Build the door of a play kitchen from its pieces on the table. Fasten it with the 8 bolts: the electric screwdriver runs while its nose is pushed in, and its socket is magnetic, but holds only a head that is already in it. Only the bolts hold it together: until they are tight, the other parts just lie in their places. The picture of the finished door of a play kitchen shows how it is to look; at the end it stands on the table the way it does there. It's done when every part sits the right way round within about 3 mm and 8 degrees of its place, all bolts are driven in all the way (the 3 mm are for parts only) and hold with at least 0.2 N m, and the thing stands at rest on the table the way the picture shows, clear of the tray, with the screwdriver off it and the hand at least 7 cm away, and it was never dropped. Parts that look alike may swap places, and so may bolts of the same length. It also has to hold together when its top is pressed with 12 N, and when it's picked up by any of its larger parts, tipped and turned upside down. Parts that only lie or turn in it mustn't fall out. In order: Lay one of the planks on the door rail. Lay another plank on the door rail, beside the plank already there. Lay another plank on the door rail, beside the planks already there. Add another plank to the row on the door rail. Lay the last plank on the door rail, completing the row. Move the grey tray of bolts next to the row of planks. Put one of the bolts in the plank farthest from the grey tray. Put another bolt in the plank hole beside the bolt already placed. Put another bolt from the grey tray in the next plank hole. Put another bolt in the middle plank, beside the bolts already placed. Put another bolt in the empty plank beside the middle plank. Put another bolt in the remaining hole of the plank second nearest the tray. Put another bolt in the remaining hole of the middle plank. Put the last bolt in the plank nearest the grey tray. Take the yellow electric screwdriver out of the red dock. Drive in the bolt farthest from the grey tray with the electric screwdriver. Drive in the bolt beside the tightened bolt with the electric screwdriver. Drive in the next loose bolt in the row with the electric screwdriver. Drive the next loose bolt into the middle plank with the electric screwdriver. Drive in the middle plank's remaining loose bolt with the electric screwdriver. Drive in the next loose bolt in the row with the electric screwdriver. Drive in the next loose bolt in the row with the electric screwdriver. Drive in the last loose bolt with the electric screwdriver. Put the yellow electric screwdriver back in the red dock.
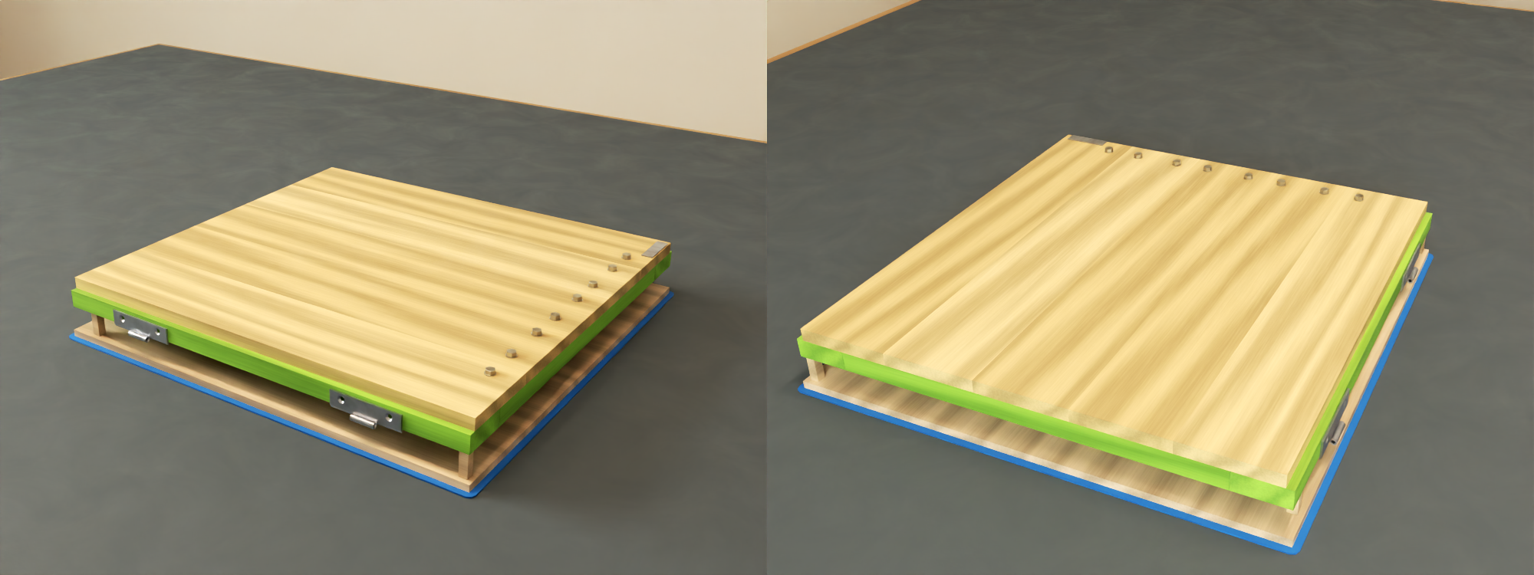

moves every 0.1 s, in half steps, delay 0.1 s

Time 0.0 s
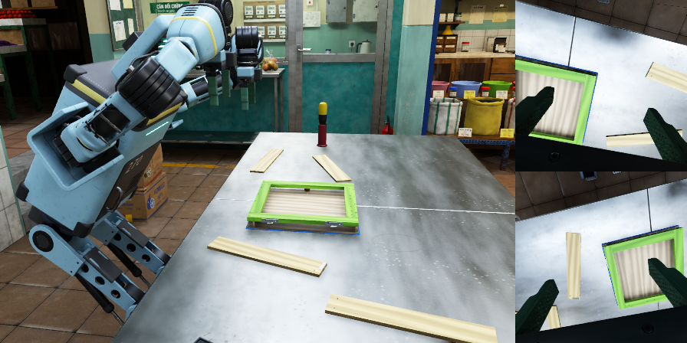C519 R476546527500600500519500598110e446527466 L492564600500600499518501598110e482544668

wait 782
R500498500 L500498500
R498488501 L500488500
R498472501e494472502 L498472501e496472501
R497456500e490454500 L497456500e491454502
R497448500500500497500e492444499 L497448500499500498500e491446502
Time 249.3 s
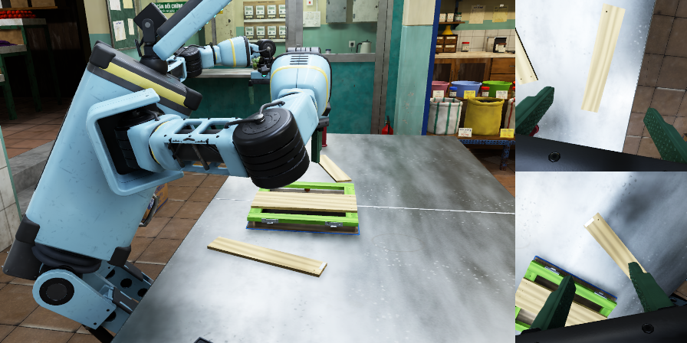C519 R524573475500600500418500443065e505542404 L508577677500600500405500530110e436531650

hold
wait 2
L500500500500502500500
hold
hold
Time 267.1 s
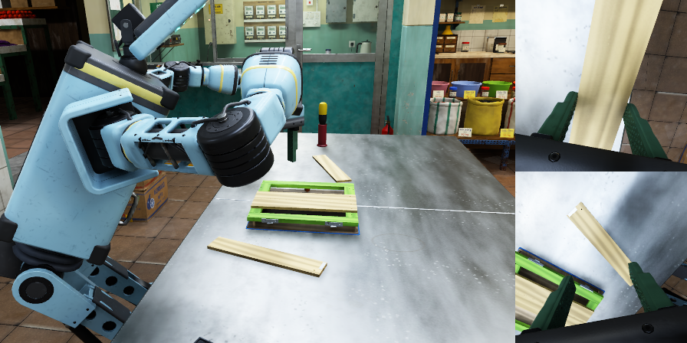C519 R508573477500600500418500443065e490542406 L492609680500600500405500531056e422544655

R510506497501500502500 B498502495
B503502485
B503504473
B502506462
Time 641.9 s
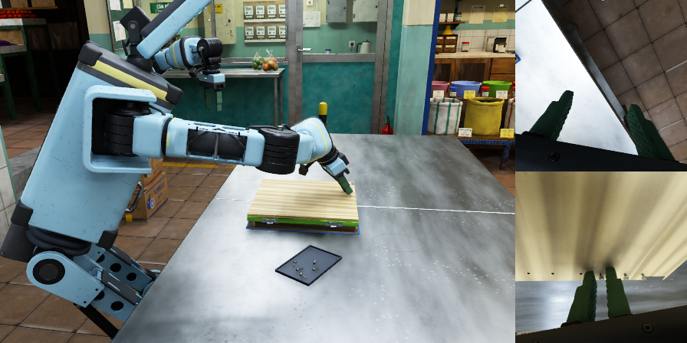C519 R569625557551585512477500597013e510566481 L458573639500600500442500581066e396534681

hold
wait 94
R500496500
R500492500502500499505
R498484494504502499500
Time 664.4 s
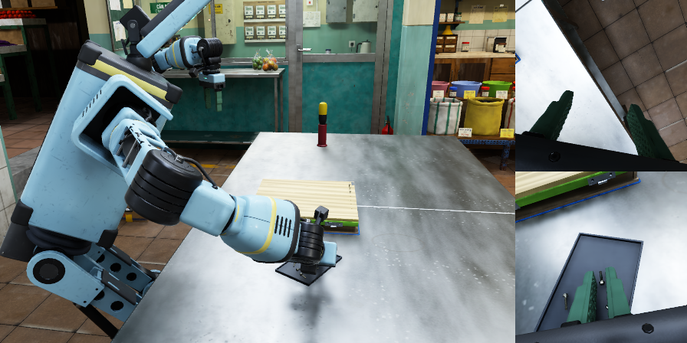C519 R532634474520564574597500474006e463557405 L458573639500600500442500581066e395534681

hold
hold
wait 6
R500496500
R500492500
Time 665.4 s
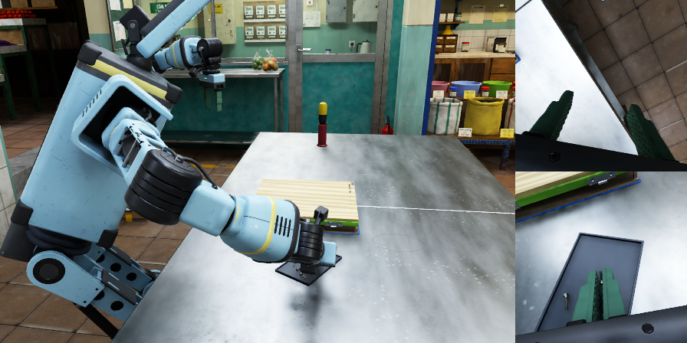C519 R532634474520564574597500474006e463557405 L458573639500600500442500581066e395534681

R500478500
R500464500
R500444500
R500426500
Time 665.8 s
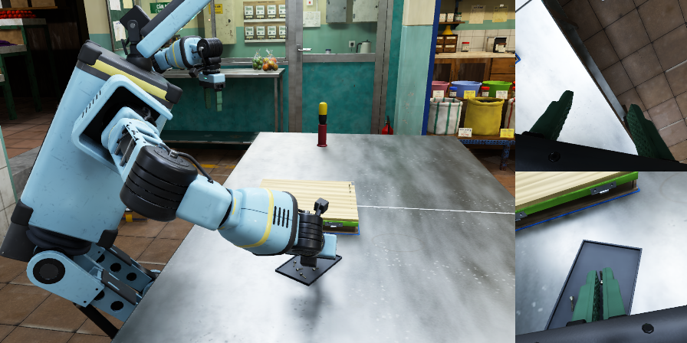C519 R532628474520564574597500474006e461555405 L458573639500600500442500581066e395534681

R500412500
R500406500500498500500
R500402500
R500402500
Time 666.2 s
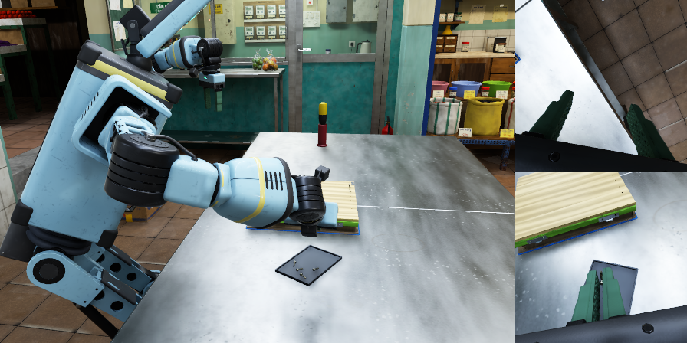C519 R532609474519564574597500475006e456549403 L458573639500600500442500581066e395534681

R501402502
R501404502
R500414500
R502426499
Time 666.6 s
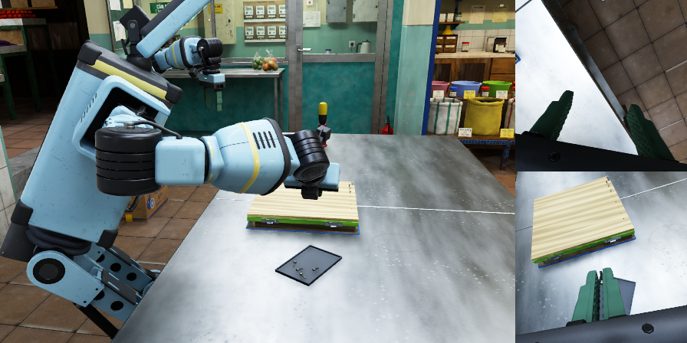C519 R532587474519564574597500475006e452544402 L458573639500600500442499581066e395534681

R500448500
R500468500e499506498
R500484500
hold
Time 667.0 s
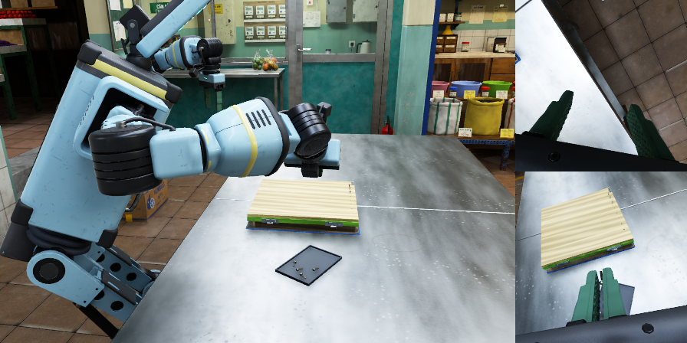C519 R532577474519564574597500475006e451544401 L458573639500600500442500581066e395533681

hold
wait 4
R501502502
R504506505497498500500
R507508510496496501500
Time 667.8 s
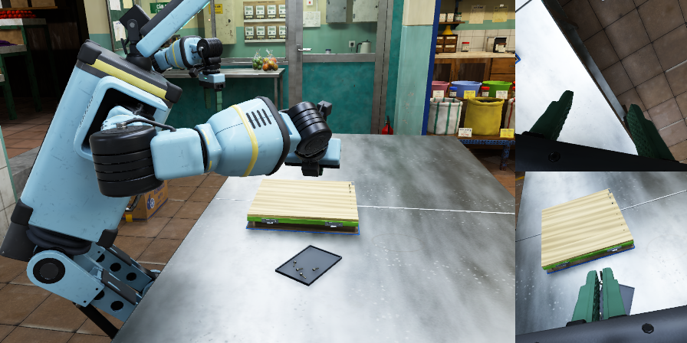C519 R532577474519564574597500475006e451544401 L458573639500600500442500581066e395533681

R510510513494494502500
R511514514492492503500
R513516520491490502500
R515518526488488501500
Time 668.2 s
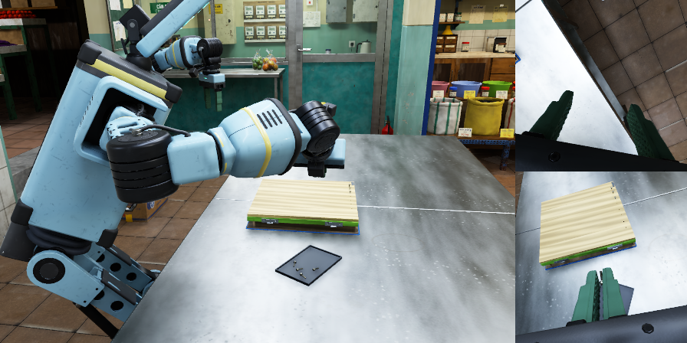C519 R534580477514568572598500480006e457547403 L458573639500600500442500581066e395533681

R517520530487486502500
R520520533484484502500
R521520537483482500500e565524536
R523520543480480500500e567514542
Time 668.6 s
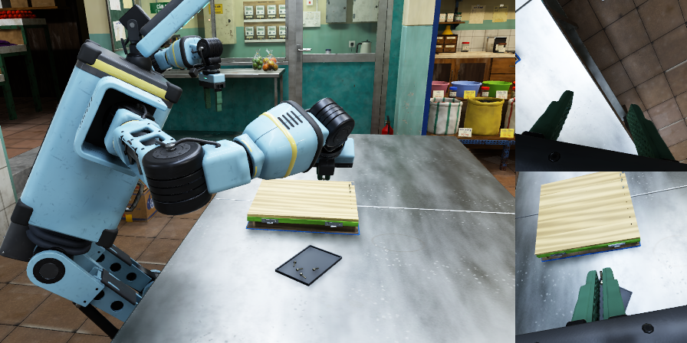C519 R538584484505576565600500492006e468554408 L458573639500600500442499581066e395533681

R522520549477478500500
R523520553474476499500e575504559
R525518556473474498500
R525514559472472496500e573488573
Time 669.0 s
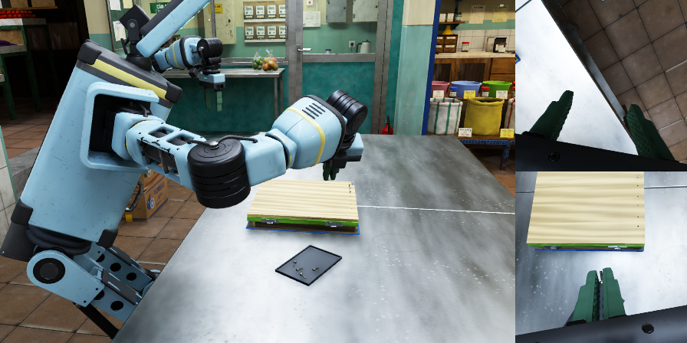C519 R543588495495586551600500509006e484557419 L458573639500600501442499581066e395533681

R523514563471472494500
R523508563468470491500e561478584
R520506563467468490500
R520506563469468489500e548470589
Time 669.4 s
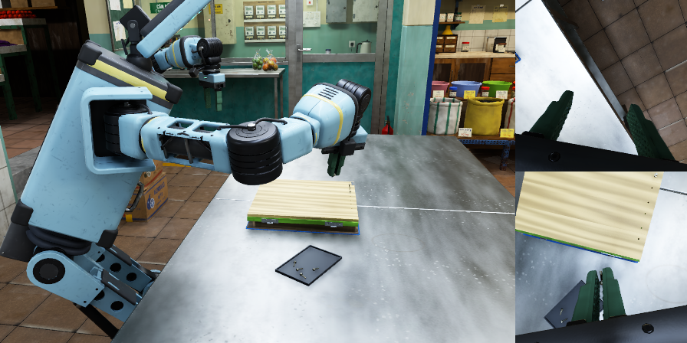C519 R548591509491595528595500532006e498554437 L458573639500600501441499581066e395534681

R523506563469468486500
R524500562470466483500e532468589
R523500560470464480500
R524498562472464479500e518470584
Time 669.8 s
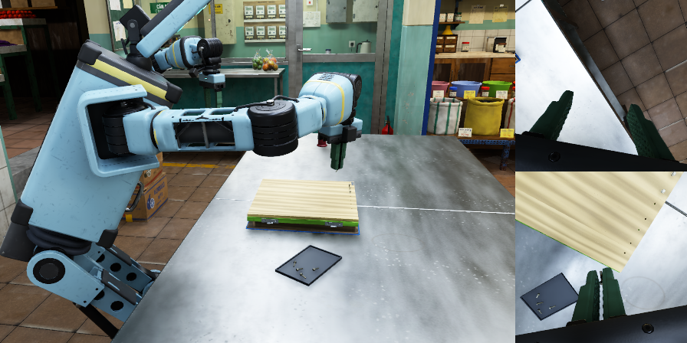C519 R553592522497600503584500555006e507547457 L458573639500600500442499581066e395534681

R526496561474464475500 Le500498500
R529490558475464474500
R533480560477462472500
R532486556478464474500
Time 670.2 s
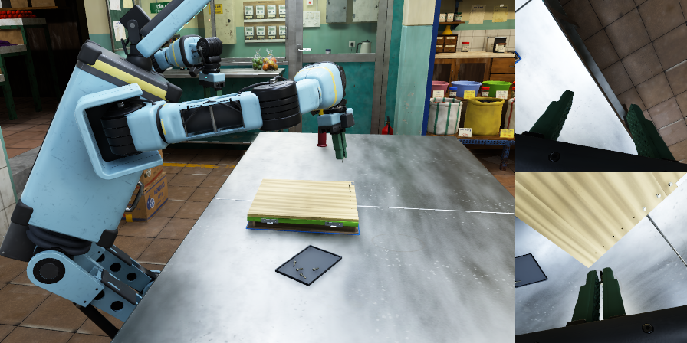C519 R559590536518597485565500576006e510539475 L458573639500600501442499581066e395533680

R534468552482466473500
R531458547486472475500
R524454542489478478500e492470539
R518456534492484483500 Le500500500
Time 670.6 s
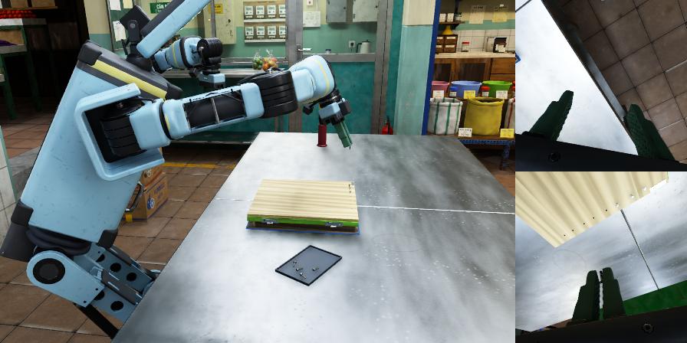C519 R565583547540589480545500589006e509536488 L458573639500600500442499581066e395534681

R514464525496488488500e491478522
R507484512495494494500
R505480506499498496500
hold
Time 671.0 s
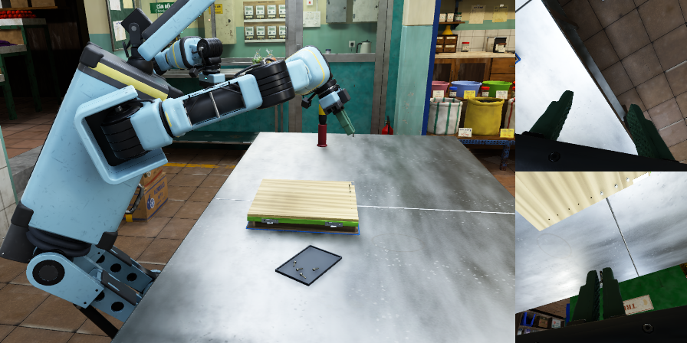C519 R568576552549585480539500592006e507531493 L458573639500600500442500581066e396535681

hold
hold
hold
hold
hold
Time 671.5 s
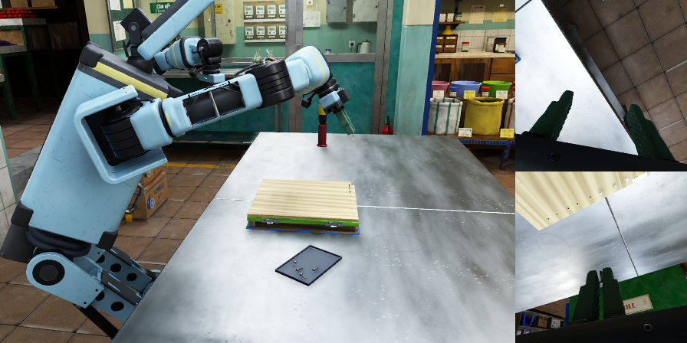C519 R568576552549585480539500592006e507531493 L458573639500600500442500581066e396535681

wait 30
R500504500
R500514500
R500530500
R500548500
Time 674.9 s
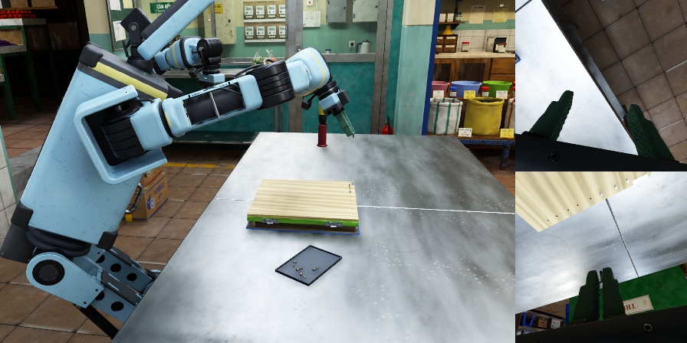C519 R568578552549585480538500592006e508531493 L458573639500600500442500581066e396535681

R500566500
R500582500
R500590500
R500592500
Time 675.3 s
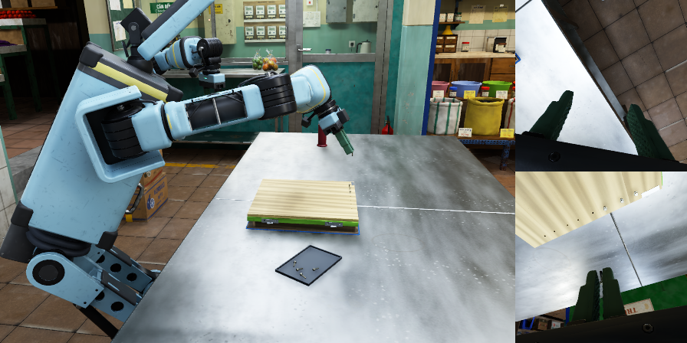C519 R568594552549585480539500592006e509538493 L458573639500600500442500581066e396535681

R500590500
R500584500
R500576500
R498562501
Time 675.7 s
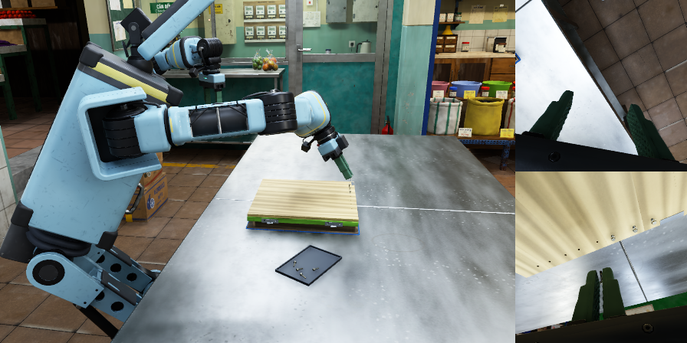C519 R568613552549585480539500592006e510548494 L458573639500600500442500581066e396535681

R497546500
R499526498
R500512500
hold
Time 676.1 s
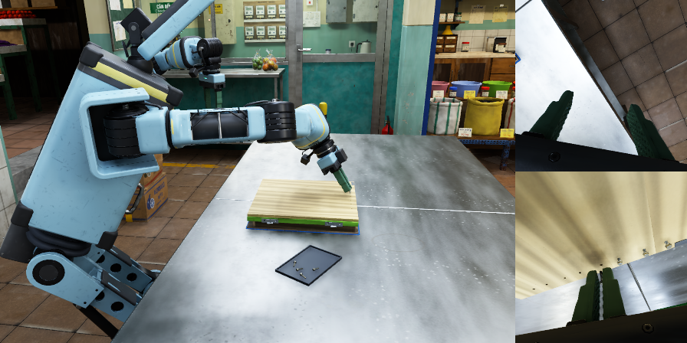C519 R568621552549585480539500592006e510554495 L458573639500600500442500581066e396535681

hold
R500500500
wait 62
R502502499
R503504500
R501506502
R500508500
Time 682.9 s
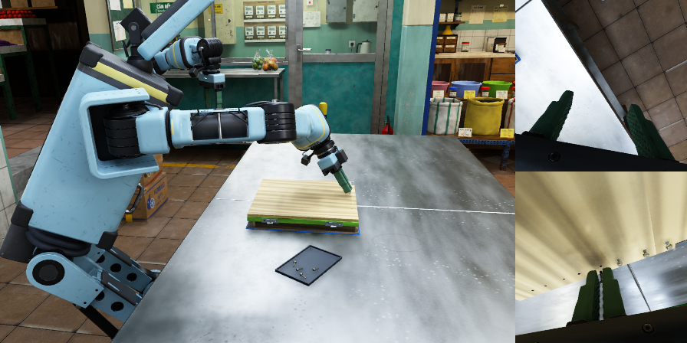C519 R568622552549585480539500592006e510554495 L458573639500600500442500581066e396535681

R500506500
R500504500
R498504501
R498504501
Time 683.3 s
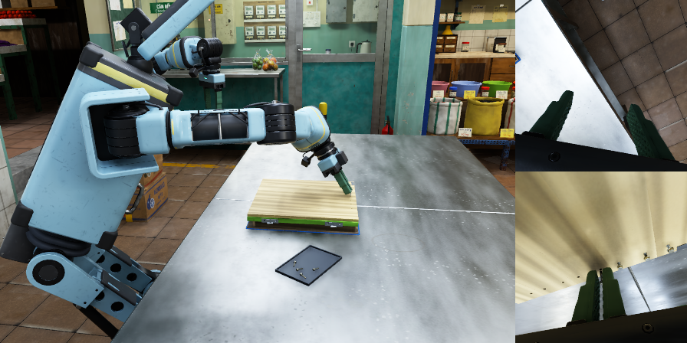C519 R568623552549585480539500592006e510555496 L458573639500600500442500581066e396535681

R500504500
R500504500
R500504500
hold
